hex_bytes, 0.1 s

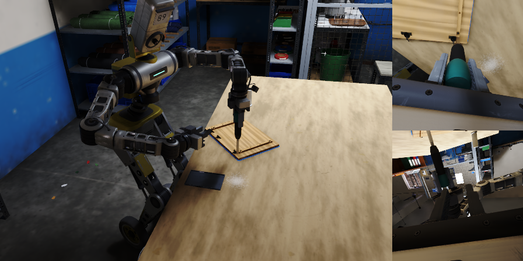R 7 690 1161, 58 14 80, -81 0 59, 30. L 153 712 1261, 0 100 0, 33 0 -94, 36. Base. Camera 888, -2 51 86, 100 4 0

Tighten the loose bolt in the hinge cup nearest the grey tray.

800800800800800800BA8800800800800800800C3F800800800
